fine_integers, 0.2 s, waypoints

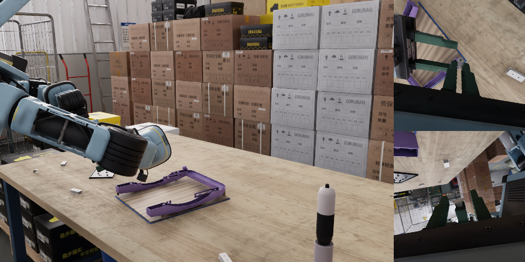R 418 -113 131, -38 82 -43, -91 -42 0, 40. L 408 -80 154, 16 -38 -91, -36 84 -41, 10. Base. Camera -189 -1209 514, 67 71 -22, 72 -69 -2
41804,-11346,13053,-18983,12155,12069,4028,40823,-8030,15372,-6083,29297,-6273,994,0,0,0

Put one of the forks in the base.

40490,-14031,14045,-20246,12967,10771,4028,43046,-8629,14596,-3985,30145,-4776,805,-1,-2,0
